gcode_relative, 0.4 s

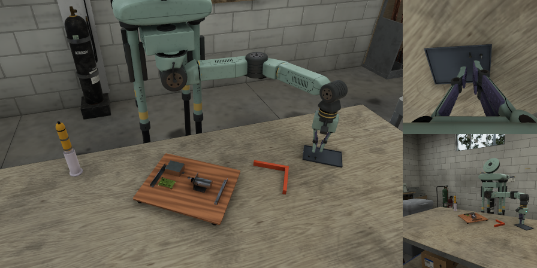R 625 493 43, 0 -1 -100, -63 -77 0, 12. Base. Camera 1392 -207 779, -78 22 -58, 28 96 -1

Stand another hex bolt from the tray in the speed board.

G91 G1 X11.7 Y-12.1 Z-10.2 A0.4 B0.3 C8.6 S12.1
